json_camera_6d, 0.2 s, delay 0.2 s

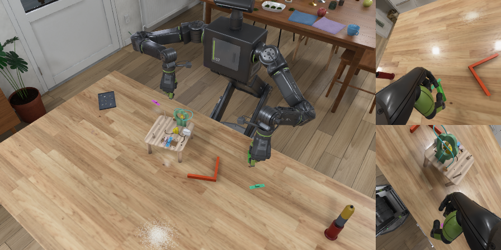R -72 -178 1558, 16 27 95, -24 94 -22, 14, tips 17 27 107, 17 68 108, 6 44 74, -10 40 66, -21 39 60. L 266 135 1242, -9 38 92, 8 -92 39, 5, tips 18 -32 106, 18 -60 108, 7 -45 63, -10 -43 56, -22 -42 51. Base. Camera 1890, -2 -70 -71
{"right": {"position": [-0.072, -0.178, 1.558], "rotation": [0.958, 0.194, -0.213, -0.241, 0.944, -0.224], "gripper": 0.014, "thumb": [0.017, 0.027, 0.107], "index": [0.017, 0.068, 0.108], "middle": [0.006, 0.044, 0.074], "ring": [-0.010, 0.040, 0.066], "little": [-0.021, 0.039, 0.060]}, "left": {"position": [0.266, 0.135, 1.242], "rotation": [-0.993, -0.107, -0.049, 0.080, -0.917, 0.391], "gripper": 0.005, "thumb": [0.018, -0.032, 0.106], "index": [0.018, -0.060, 0.108], "middle": [0.007, -0.045, 0.063], "ring": [-0.010, -0.043, 0.056], "little": [-0.022, -0.042, 0.051]}, "base": [0.000, 0.000, 0.000]}

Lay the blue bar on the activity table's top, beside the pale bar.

{"right": {"position": [-0.072, -0.178, 1.558], "rotation": [0.957, 0.194, -0.214, -0.241, 0.944, -0.224], "gripper": 0.014, "thumb": [0.017, 0.026, 0.106], "index": [0.017, 0.067, 0.108], "middle": [0.006, 0.043, 0.074], "ring": [-0.010, 0.040, 0.065], "little": [-0.021, 0.039, 0.060]}, "left": {"position": [0.173, 0.113, 1.268], "rotation": [-0.984, -0.173, 0.031, 0.169, -0.888, 0.428], "gripper": 0.000, "thumb": [0.017, -0.035, 0.104], "index": [0.019, -0.055, 0.105], "middle": [0.007, -0.045, 0.063], "ring": [-0.010, -0.043, 0.056], "little": [-0.021, -0.041, 0.051]}, "base": [0.000, 0.000, 0.000]}
